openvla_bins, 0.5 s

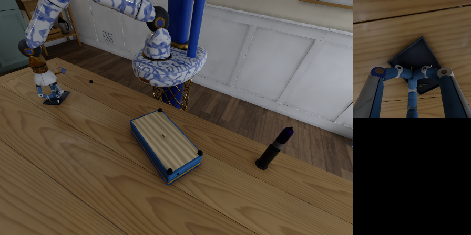R -637 -107 873, -9 73 68, 40 65 -64, 1, tips 0 -9 131, 6 5 130, -7 5 130. Base. Camera 577, 9 -73 -68

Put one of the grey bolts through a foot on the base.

149 107 98 124 161 159 0 128 128 128 128 128 128 128 128 128 128 128 128
